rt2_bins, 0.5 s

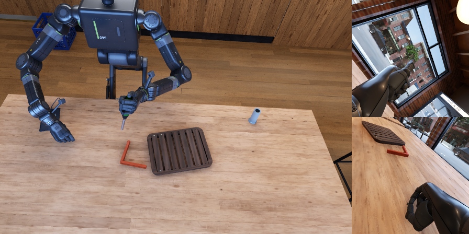R 534 -171 770, -14 15 -98, 73 69 0, 0, tips 18 41 105, 19 54 107, 7 45 63, -10 43 56, -22 42 51. L 577 112 1148, 31 -87 37, -90 -40 -19, 0, tips 66 -94 79, 22 -38 73, 5 -35 71, -11 -29 64, -28 -40 73. Base. Camera 1212 330 1881, -61 3 -79, -2 100 6

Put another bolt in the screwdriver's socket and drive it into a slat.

0 127 127 144 129 128 128 255 128 128 128 128 128 128 128 128 128 128 128 128 128 128 128 118 118 136 129 124 117 255 128 128 128 128 128 128 128 128 128 128 128 128 128 128 128 128 128 128
